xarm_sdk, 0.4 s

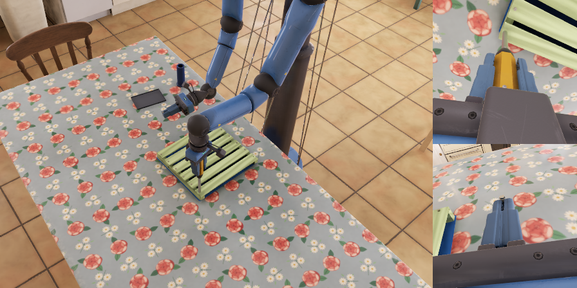R 471 -148 89, 98 -8 -17, -9 -100 0, 2. L 568 258 181, 0 0 -100, -96 -29 0, 29. Base. Camera 1132 1090 1414, -41 -54 -74, -81 59 2
right.set_servo_cartesian([470.6, -148.0, 88.8, -179.5, -79.9, -5.4])
right.set_gripper_position(17)
left.set_servo_cartesian([567.8, 257.6, 181.3, 180.0, 0.3, -73.0])
left.set_gripper_position(259)
base.move(0.0, 0.0, 0.0)

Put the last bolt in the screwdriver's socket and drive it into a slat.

right.set_servo_cartesian([472.7, -147.1, 89.2, -179.8, -79.9, -5.2])
right.set_gripper_position(0)
left.set_servo_cartesian([567.0, 257.5, 177.0, 179.9, 0.6, -73.0])
left.set_gripper_position(3)
base.move(-0.1, 0.0, 0.0)
